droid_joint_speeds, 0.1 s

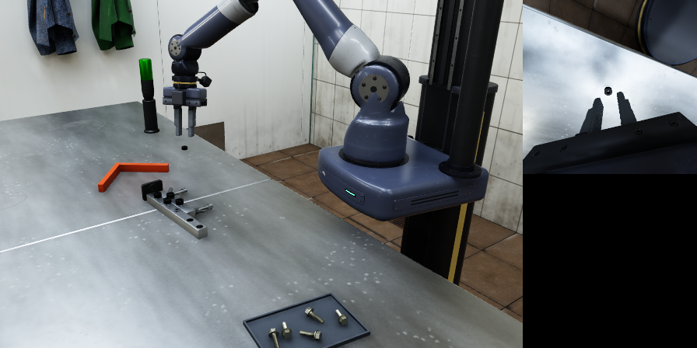R joints 49 50 73 11 59 -103, 428 -364 810, 10 14 -99, -75 66 2, 27. Torso joints 430. Base. Camera 716 884 1218, -35 -85 -39, -92 38 0

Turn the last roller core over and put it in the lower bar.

[0.04, 0.10, -0.04, 0.02, -0.05, -0.10, 0.76, 0.000, 0.000, 0.000, 0.00]
